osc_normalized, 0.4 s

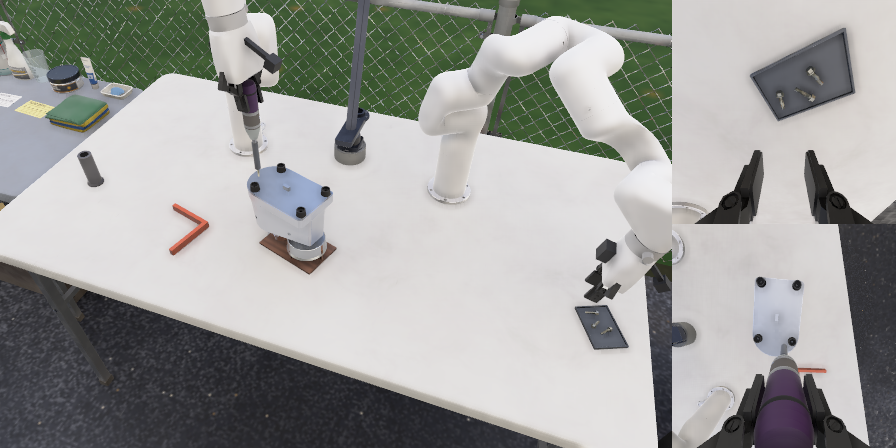R 417 -93 433, 4 17 -99, 97 -23 0, 37. L 389 711 105, -1 -25 -97, 100 -3 0, 40. Camera 1255 409 1010, -66 -24 -71, -34 94 0

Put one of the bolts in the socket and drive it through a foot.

[0.000, 0.000, 0.000, 0.000, 0.000, 0.000, 1.00, -0.001, 0.095, -0.220, -0.045, 0.002, 0.243, 0.10]
